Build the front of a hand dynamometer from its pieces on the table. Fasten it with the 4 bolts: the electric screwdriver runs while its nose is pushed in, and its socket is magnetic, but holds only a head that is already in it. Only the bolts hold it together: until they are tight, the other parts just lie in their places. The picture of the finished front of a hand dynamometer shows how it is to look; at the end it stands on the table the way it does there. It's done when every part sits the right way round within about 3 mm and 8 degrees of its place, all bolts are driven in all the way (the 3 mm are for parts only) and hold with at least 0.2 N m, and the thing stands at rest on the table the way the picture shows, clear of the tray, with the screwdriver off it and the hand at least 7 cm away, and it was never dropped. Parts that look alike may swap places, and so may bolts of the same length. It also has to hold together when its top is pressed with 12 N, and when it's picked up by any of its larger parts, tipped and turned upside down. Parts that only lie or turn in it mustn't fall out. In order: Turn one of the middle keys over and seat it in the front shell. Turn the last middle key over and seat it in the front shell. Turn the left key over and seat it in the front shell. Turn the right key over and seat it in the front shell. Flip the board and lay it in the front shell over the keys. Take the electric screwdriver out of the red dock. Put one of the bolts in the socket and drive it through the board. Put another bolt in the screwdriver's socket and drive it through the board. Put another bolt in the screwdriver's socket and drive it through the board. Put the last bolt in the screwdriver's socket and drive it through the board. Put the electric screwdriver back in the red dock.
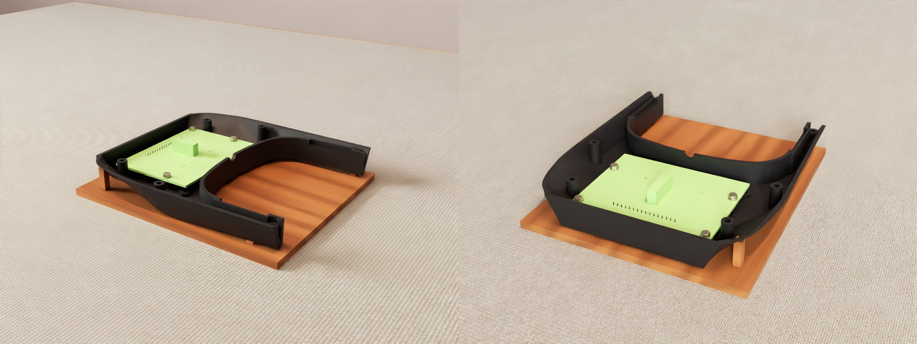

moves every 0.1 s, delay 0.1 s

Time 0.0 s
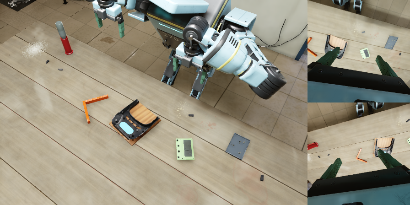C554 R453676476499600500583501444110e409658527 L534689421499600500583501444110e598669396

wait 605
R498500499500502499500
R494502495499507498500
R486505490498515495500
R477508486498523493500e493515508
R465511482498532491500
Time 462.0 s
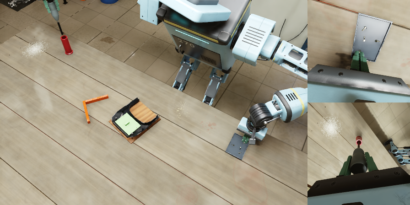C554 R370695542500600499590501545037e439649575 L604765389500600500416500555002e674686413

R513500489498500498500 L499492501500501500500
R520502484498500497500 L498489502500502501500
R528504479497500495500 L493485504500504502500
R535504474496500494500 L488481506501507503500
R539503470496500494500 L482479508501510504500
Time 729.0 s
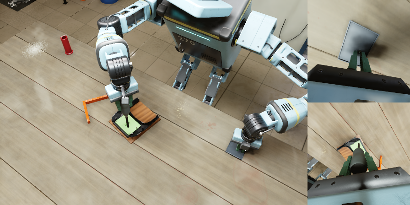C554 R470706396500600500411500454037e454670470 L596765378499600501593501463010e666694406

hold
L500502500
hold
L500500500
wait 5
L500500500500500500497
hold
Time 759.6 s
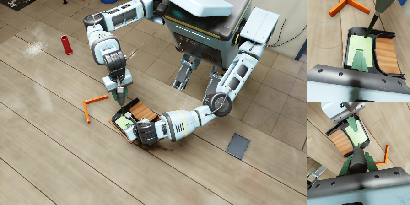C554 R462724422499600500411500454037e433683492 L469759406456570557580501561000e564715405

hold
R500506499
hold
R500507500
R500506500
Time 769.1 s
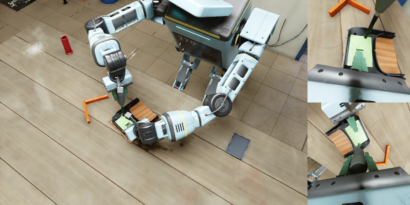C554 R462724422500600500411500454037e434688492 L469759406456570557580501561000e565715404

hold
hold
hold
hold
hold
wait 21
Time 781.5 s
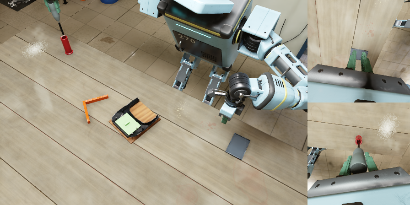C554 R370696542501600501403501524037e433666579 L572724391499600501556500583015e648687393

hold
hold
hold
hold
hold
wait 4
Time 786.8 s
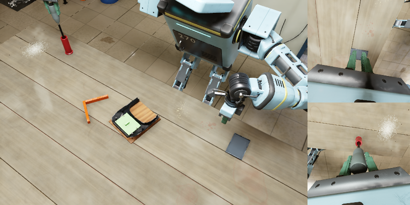C554 R370699541500600501403500524037e433667579 L572724391499600501556500583015e648686393

R502520501
R501520502
R500526500
R499527500
R500526500
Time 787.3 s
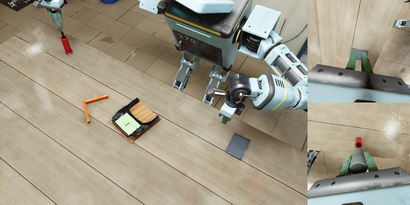C554 R370711541501600501403500524037e435665581 L572724391499600501556500583015e648687393

R501523500
R501517501
R500511501
R500505500
hold
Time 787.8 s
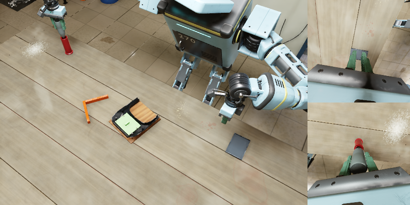C554 R370723542501600501403500524037e435665582 L572724391499600501556500583015e648687393

hold
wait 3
R500500500
R500502500
R500504500
R500504500
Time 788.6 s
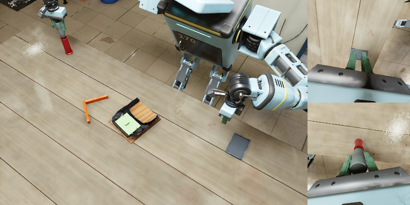C554 R370724541501600501403500524037e435665582 L572724391499600501556500583015e648687393

R501504500
R501503500
R500503500
R500504500
R500498500
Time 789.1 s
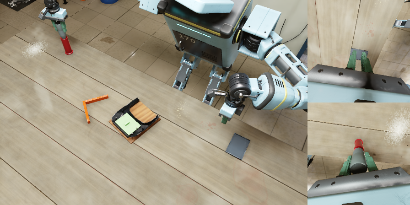C554 R370726542501600502403500524037e435665582 L572724391499600501556500583015e648687393

hold
hold
hold
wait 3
R500499499
R500500499
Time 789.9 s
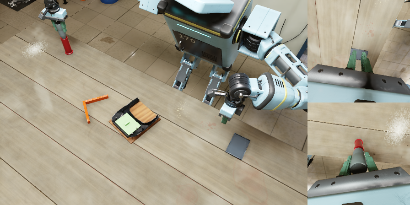C554 R370726542501600501403500523037e435665582 L572724391499600501556500583015e648687393

R500502500499500500523
hold
hold
hold
R500498500
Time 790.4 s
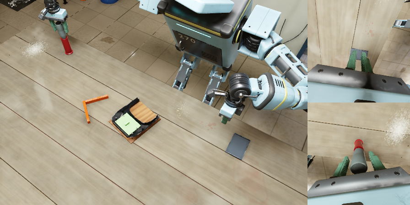C554 R370726541501600501403500524060e435665582 L572724391499600501556500583015e648687393

R500494500
R500486500
R500476500
R501469500
R501466499
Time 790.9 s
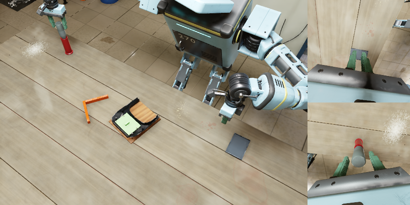C554 R370718541501600501403500524060e436664582 L572724391499600501556500583015e648687393

R500469499
R500476499
R499484501
R500493501e498506498
R500499500
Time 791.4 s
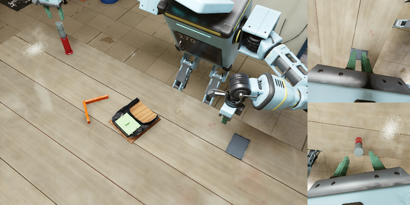C554 R370705541501600501403500524060e435664581 L572724391499600501556500583015e648687393

hold
hold
hold
hold
R500500500
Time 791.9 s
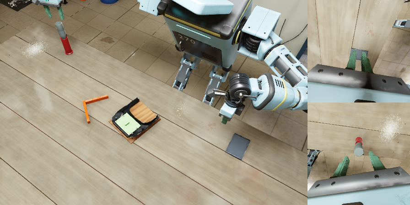C554 R370705541501600501403500524060e435666580 L572724391499600501556500583015e648688393

hold
hold
hold
hold
hold
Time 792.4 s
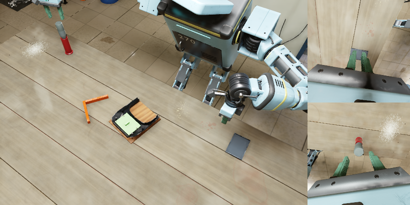C554 R370705541501600501403500524060e435666580 L572724391499600501556500583015e648688393

done
